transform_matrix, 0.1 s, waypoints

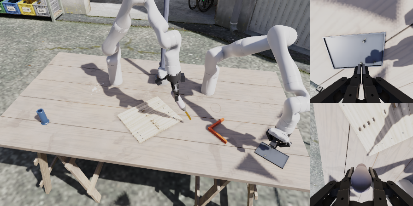R 400 125 225, 10 17 -98, -96 -23 -14, 35. L 508 664 52, -8 5 -100, -60 -80 0, 2. Camera 1323 159 1017, -72 -12 -68, -16 99 0
right matrix: 0.244 -0.965 0.099 0.400 -0.960 -0.226 0.167 0.125 -0.138 -0.136 -0.981 0.225; gripper: 0.035
left matrix: 0.799 -0.597 -0.075 0.508 -0.595 -0.802 0.051 0.664 -0.091 0.004 -0.996 0.052; gripper: 0.002

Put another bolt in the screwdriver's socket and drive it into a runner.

right matrix: 0.245 -0.964 0.100 0.400 -0.959 -0.226 0.170 0.124 -0.141 -0.137 -0.980 0.227; gripper: 0.025
left matrix: 0.806 -0.588 -0.073 0.510 -0.585 -0.809 0.051 0.664 -0.089 0.002 -0.996 0.058; gripper: 0.000
